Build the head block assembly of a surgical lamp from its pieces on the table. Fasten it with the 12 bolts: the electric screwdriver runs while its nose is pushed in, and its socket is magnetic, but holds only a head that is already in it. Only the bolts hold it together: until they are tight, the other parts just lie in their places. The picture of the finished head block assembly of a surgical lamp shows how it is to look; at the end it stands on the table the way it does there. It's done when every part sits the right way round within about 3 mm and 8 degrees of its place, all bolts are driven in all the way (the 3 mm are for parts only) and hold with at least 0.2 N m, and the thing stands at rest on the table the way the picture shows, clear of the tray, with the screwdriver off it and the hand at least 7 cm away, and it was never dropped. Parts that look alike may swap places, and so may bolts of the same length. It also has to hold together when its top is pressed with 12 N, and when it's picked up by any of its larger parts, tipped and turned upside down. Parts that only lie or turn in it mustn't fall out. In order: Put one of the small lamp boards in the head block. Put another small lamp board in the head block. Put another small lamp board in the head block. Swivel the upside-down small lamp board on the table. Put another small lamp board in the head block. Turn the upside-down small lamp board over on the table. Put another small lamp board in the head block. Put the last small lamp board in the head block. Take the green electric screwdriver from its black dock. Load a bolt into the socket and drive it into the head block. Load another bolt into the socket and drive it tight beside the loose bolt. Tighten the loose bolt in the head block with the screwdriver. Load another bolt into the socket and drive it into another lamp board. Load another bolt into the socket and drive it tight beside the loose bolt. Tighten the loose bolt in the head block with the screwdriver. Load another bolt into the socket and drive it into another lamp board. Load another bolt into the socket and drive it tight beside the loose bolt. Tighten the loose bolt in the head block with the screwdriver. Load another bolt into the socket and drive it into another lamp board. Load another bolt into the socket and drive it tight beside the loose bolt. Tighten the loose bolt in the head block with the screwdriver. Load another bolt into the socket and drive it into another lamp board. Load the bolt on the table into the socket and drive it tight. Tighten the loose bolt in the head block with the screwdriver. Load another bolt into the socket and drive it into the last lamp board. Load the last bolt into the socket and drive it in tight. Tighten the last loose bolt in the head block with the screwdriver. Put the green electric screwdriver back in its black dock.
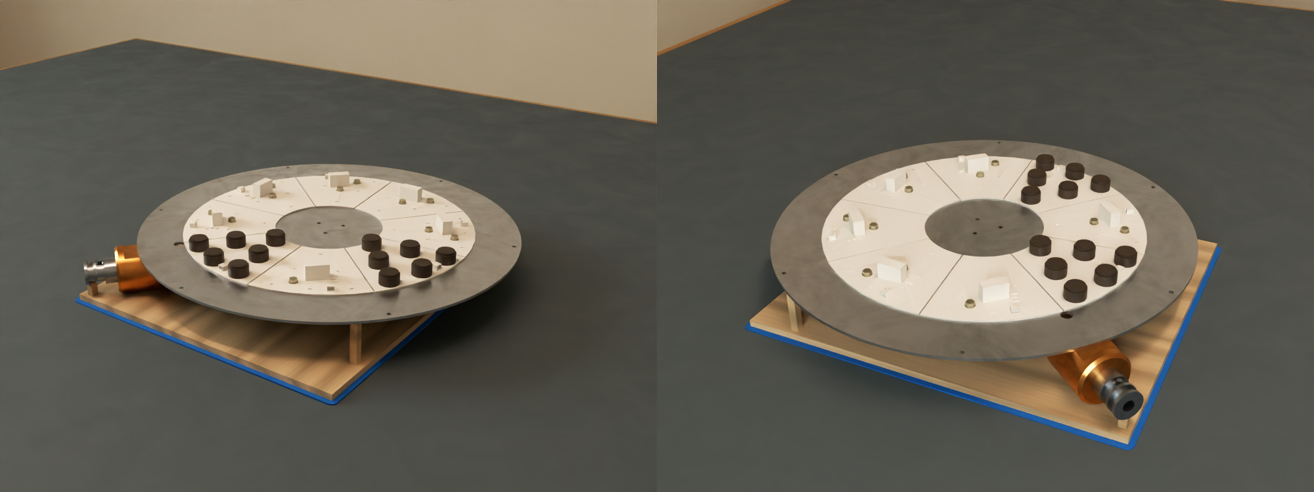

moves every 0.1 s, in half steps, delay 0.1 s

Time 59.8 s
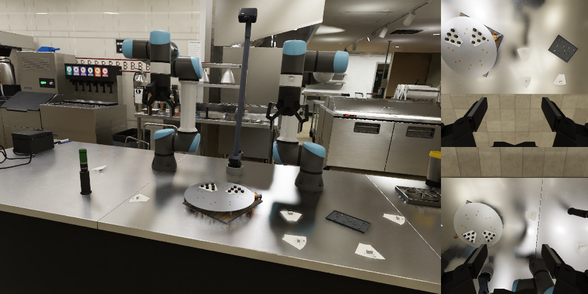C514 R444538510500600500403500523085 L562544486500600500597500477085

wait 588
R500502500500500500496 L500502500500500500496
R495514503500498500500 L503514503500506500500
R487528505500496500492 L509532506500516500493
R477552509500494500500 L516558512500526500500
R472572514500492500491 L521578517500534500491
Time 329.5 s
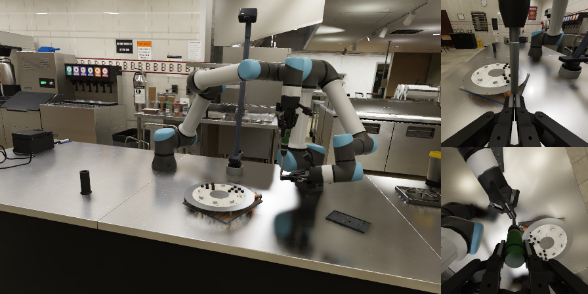C514 R573553524498600499434499425030 L575601523408524531532500595001

R500498500500454500500
R500500500500482500500
R500500500
hold
hold
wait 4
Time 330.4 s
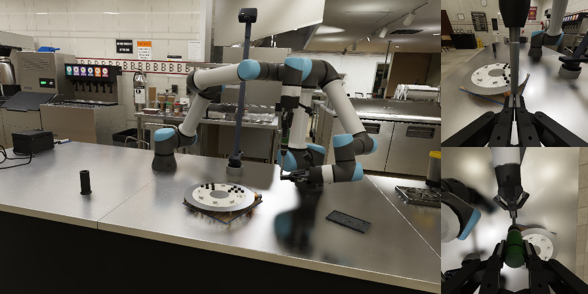C514 R573553524499600499457498410030 L575601523408524531532500595001

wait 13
L500498500500500500514
L500500500500500500503
L500500500
R491496502 L511498496
R477492503 L526492491
R456502496 L548484486
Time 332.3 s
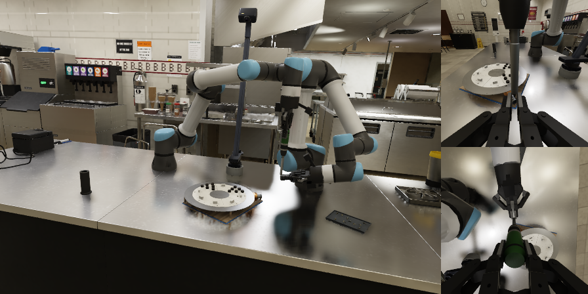C514 R571553524499600499457498410030 L577600522408524531532500595008

R437522486 L570474481
R425536479 L585466476
R421542477 L590464471
R420544474 L584466471
R420544474 L572470473
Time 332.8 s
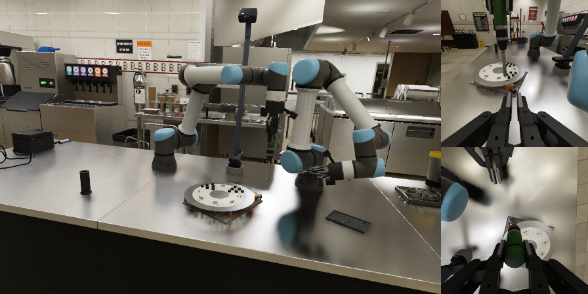C514 R555560520499600499457499410030 L595593517408525530531501595008

R424540475 L554476477502502502500
R427538478 L538484484
R440530483 L524490491
R459520489 L513494495
R473512492 L507496495
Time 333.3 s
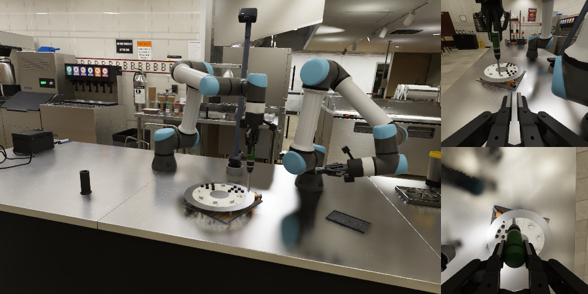C514 R535571514499600499457499410030 L609587512408524530531500595008

R482506496
R492500498
hold
hold
R500500500
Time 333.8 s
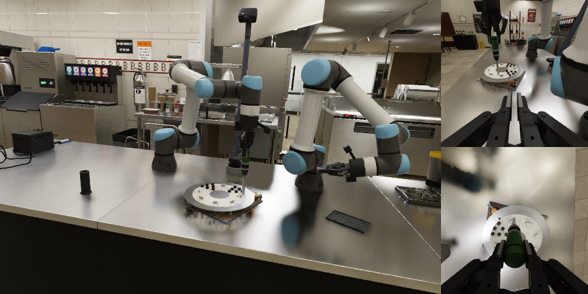C514 R531573513499600499457499410030 L610587512408523531532500595008

hold
hold
hold
hold
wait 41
R498504500
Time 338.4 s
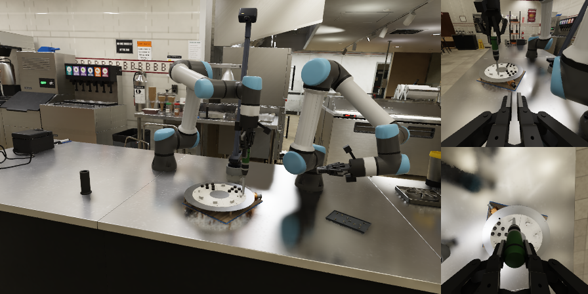C514 R531573513499600499457499410030 L610587512408523531532500595008

R494512501
R496514501
R498510502
R500506500
R500506500
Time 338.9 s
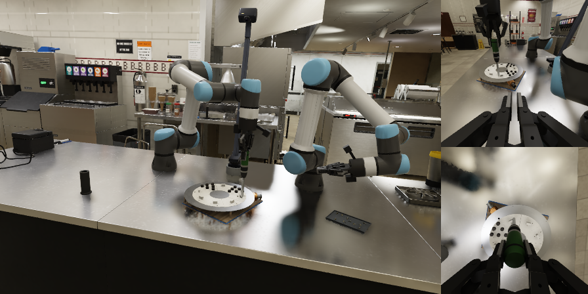C514 R530576513499600499457499410030 L610587512408523531532500595008

hold
hold
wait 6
R500500500
R500502500
R500504500
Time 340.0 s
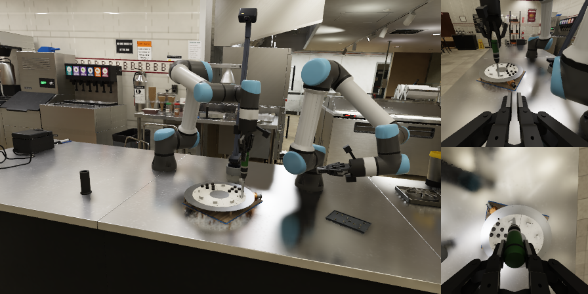C514 R530577513499600499457498410030 L610587512408523531532500595008

hold
R498500500
hold
R498500498
R503500497
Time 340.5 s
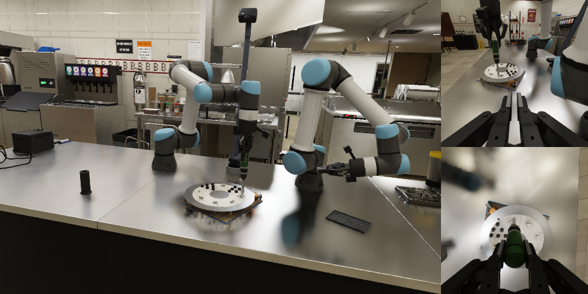C514 R530578513499600499457499410030 L610587512408523531532500595008

R504500499
R503500503
R499500504
R497500503
R496500499
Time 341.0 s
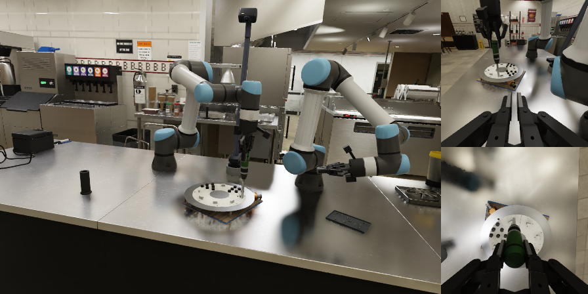C514 R531578513498600499457498410030 L609587512408523531532500595008

R498500498
R501500496
R502500498
R502500500
hold
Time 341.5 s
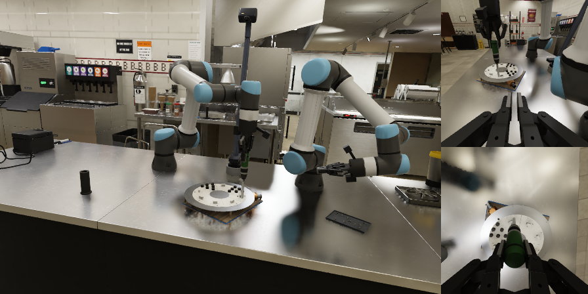C514 R530578513499600499457499410030 L610587512408523531532500595008

hold
R500500500500500500500
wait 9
R500502500
R500506500
R500508500
R500510500
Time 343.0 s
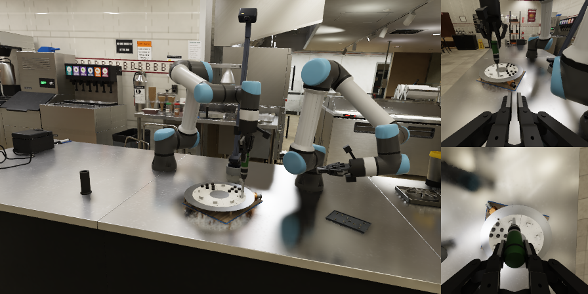C514 R531578513498600499457499410030 L610587512408523531532500595008

R500510500
R500510500
hold
hold
R500510500
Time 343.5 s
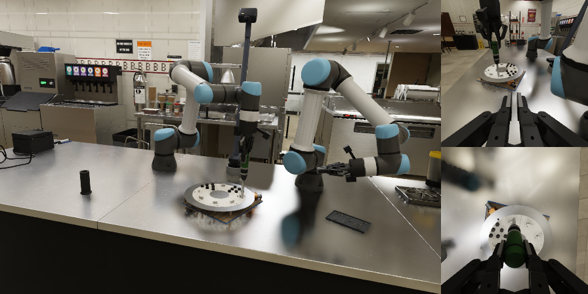C514 R531578513498600499457499410030 L610587512408523531532500595008

hold
hold
hold
hold
hold
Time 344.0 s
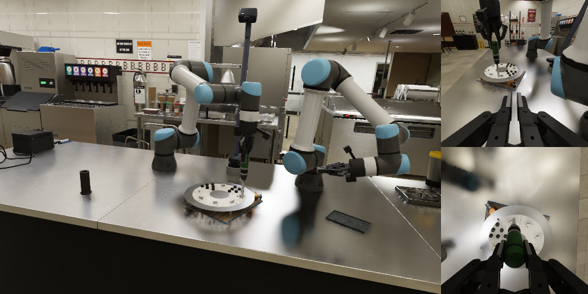C514 R531579513498600499457499410030 L610587512408523531532500595008

hold
R500510500
hold
R500508500
hold
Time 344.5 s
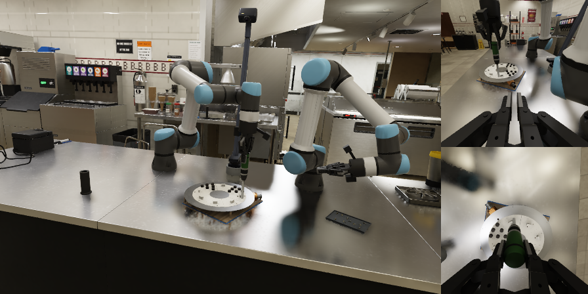C514 R531579513498600499457499410030 L610587512408523531532500595008

hold
hold
hold
hold
R500508500
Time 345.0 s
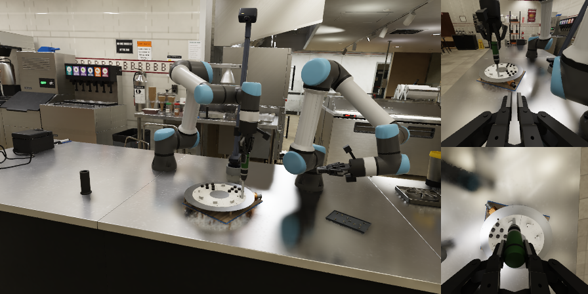C514 R531579513498600499457499410030 L610587512408523531532500595008

hold
hold
R500508500
hold
R500510500
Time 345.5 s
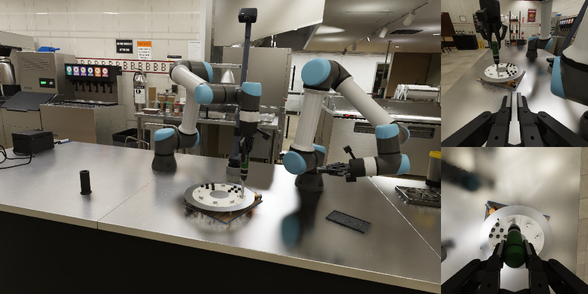C514 R531579513498600499457499410030 L610587512408523531532500595008

hold
hold
hold
hold
hold
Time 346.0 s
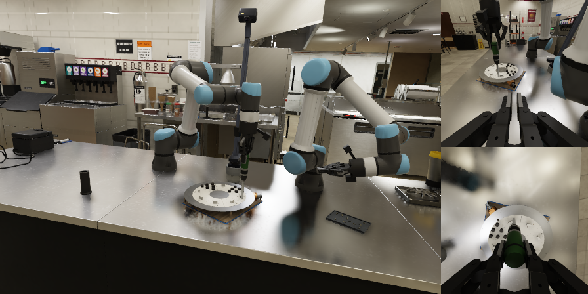C514 R531579513498600499457499410030 L610587512408523531532500595008

hold
hold
hold
hold
hold
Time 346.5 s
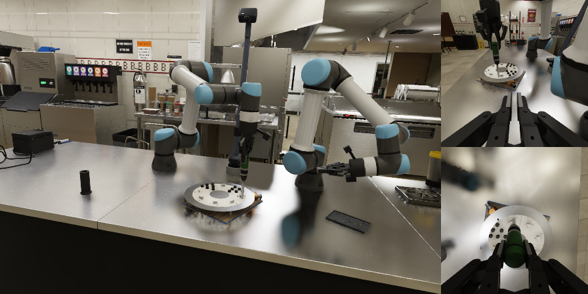C514 R531579513498600499458499409030 L610587512408523531532500595008

hold
hold
hold
hold
hold
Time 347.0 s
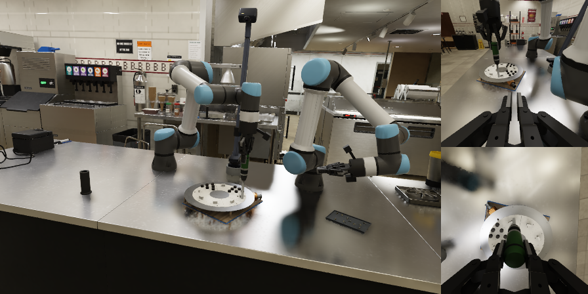C514 R531579513498600499457499409030 L610587512408523531532500595008

R500504500
R500490500
R497478503
R490474510
R482476517
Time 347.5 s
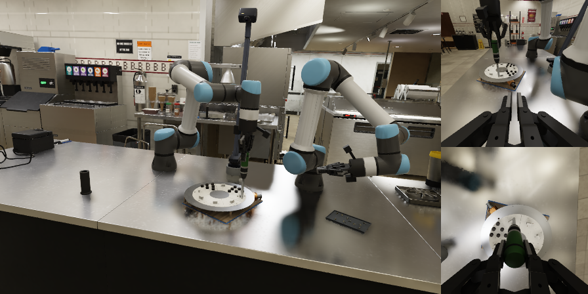C514 R530576514499600499457498410030 L609587512408523531532500595008

R480490518
R484502515
R492510508
R497514503
R500514502
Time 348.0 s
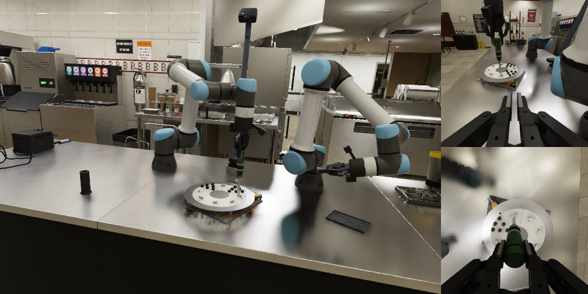C514 R526576517499600499457499410030 L610587512408523531532500595008

R502512500
R500508500
R500510500
R500512500
R500512500
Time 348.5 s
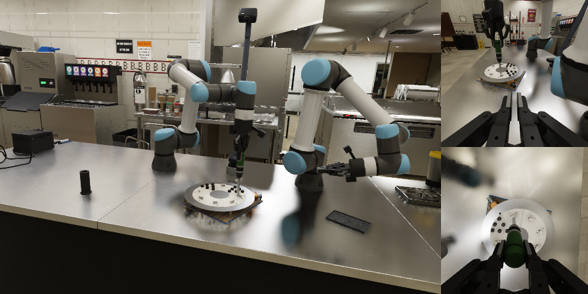C514 R526578517498600499457499410030 L610587512408523531532500595008

R500512500
hold
hold
R500508500
hold
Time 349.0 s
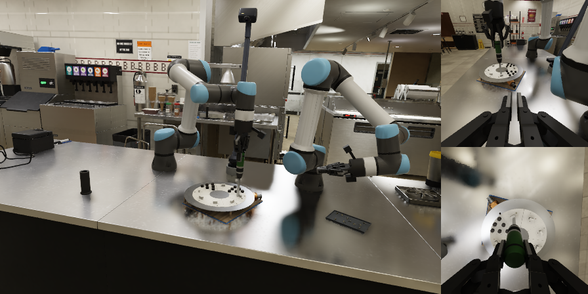C514 R526579517498600500457499410030 L610587512408523531532500595008

hold
hold
hold
hold
R500508498
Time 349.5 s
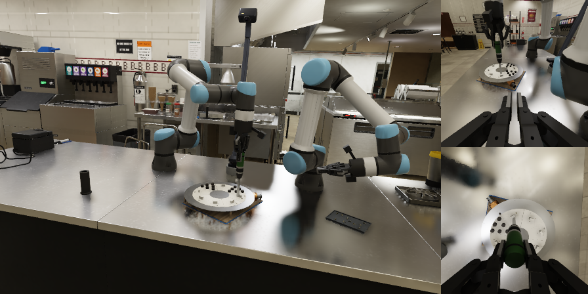C514 R526579517498600499457499410030 L610587512408523531532500595008

hold
R500508500
R500508500
hold
hold
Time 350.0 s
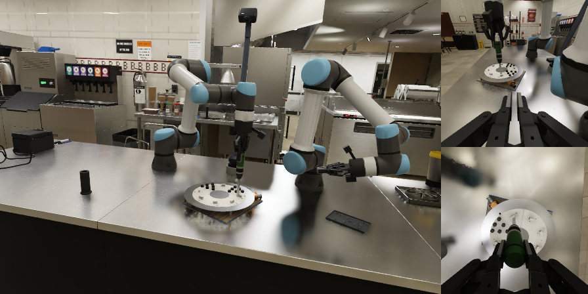C514 R526579517498600500457499410030 L610587512408523531532500595008

R498508500
R500508500
R500508500
hold
hold
